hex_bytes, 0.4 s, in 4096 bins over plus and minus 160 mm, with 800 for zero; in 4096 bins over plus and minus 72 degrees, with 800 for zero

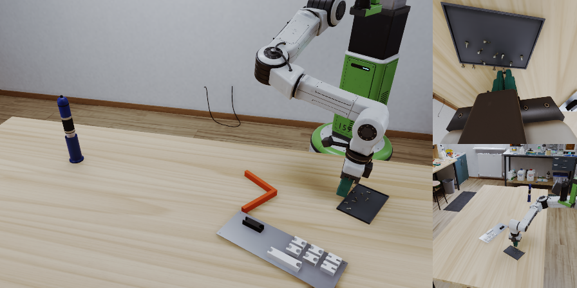R 362 688 847, -12 99 7, -40 2 -92, 6. Base. Camera 721, 0 53 85, 100 0 0

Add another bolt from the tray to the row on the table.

7C07D98978207D39A0EF6800800800
